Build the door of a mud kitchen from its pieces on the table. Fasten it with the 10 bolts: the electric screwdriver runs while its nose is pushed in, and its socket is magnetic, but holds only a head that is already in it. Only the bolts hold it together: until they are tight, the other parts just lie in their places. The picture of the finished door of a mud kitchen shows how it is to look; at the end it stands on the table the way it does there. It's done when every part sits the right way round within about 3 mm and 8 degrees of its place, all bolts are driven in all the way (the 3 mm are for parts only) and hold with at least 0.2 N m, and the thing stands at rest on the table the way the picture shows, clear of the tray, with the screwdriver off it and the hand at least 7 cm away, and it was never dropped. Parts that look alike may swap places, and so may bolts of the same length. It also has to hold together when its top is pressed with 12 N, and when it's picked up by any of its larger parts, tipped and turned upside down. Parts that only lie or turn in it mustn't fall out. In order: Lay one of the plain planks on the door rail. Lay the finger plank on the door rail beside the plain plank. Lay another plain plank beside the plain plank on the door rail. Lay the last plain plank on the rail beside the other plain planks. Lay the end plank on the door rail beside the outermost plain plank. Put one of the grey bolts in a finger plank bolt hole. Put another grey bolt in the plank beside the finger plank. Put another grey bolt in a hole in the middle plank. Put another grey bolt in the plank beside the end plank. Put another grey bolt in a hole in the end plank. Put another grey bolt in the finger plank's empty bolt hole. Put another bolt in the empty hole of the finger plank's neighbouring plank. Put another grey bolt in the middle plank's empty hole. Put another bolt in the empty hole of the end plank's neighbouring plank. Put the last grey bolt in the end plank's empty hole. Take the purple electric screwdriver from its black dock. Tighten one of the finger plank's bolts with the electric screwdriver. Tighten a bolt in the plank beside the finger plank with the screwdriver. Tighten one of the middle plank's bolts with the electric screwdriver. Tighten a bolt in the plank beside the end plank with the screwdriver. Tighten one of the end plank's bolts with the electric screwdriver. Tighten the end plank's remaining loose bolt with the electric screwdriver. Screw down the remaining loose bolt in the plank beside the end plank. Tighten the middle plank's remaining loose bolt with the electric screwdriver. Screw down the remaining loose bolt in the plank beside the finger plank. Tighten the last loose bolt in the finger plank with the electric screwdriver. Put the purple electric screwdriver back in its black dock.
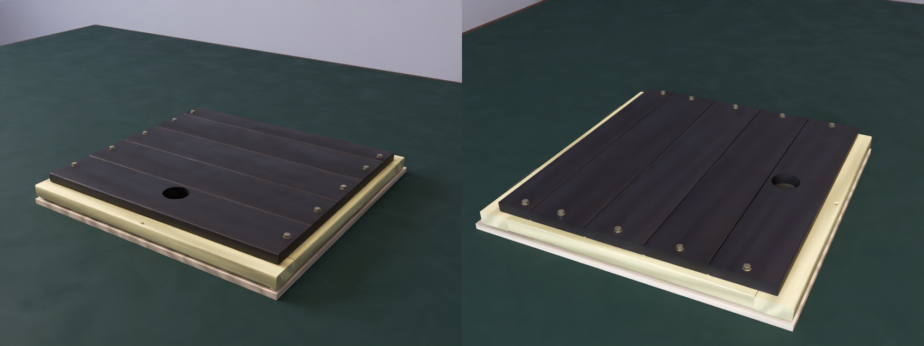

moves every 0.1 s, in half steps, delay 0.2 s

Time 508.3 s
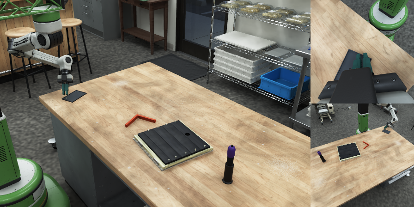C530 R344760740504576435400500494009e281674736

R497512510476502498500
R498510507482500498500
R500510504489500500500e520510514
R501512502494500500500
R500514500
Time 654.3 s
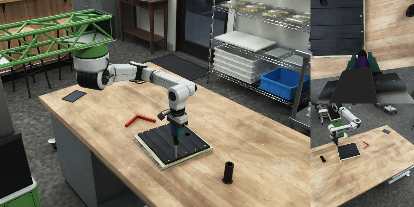C530 R522729573500600500564500423035e473673640

hold
hold
R500510500
hold
hold
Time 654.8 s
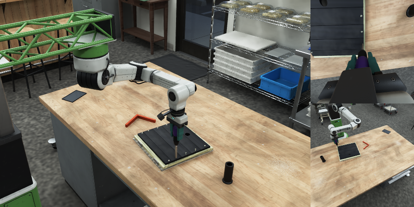C530 R522730573500600500564500423035e472673640

hold
hold
hold
R500510500
hold
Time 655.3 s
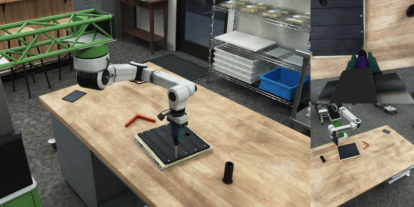C530 R522730573500600500564500423035e473673639

hold
hold
hold
hold
hold
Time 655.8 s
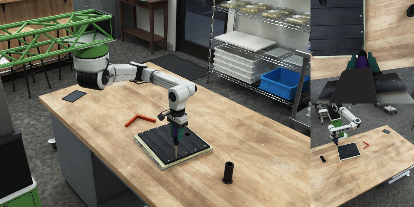C530 R522730573500600500564500423035e473673639

R498508501
R498510501
hold
hold
hold
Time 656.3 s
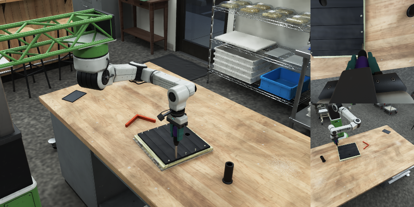C530 R522730573500600500564500423035e472673639

R500510500
hold
hold
hold
hold
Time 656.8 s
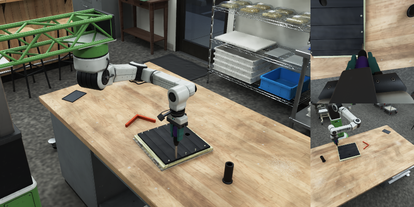C530 R522730573500600500564500423035e472673639

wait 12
R498508501
R498494501
R501478502
R509470507
R522466513
R538478522
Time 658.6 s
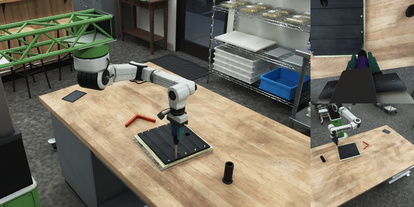C530 R522728573500600500564500423035e473673640

R551492528e513482500
R549498529
R536500523
R519506512
R510510505
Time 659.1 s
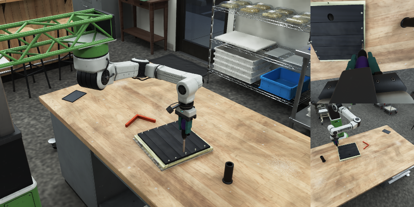C530 R533724580500600500564500423035e476668639

hold
hold
hold
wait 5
R500502500
R497508499
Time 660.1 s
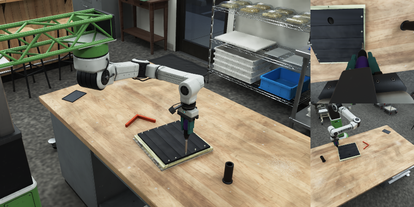C530 R534726581500600500564500423035e476669639

R497508499
R500506500
hold
hold
hold
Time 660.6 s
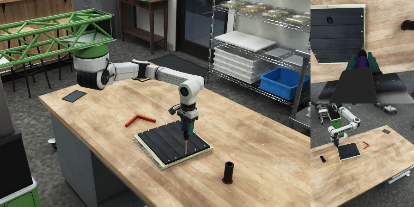C530 R534727581500600500564500423035e476670639

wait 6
R502500499
R503500501
R501502502
R499502503
R496502501
hold
